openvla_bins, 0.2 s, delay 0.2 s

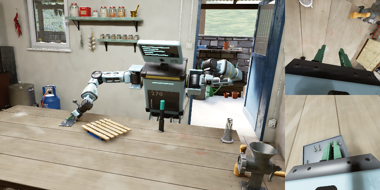R -596 194 1793, -78 57 27, 15 -26 95, 9. L 412 5 1409, -12 98 -16, -21 -18 -96, 44. Base. Camera 691, 3 -96 -26

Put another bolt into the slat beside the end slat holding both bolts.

128 123 127 128 128 128 1 128 128 128 128 128 128 101 128 128 128
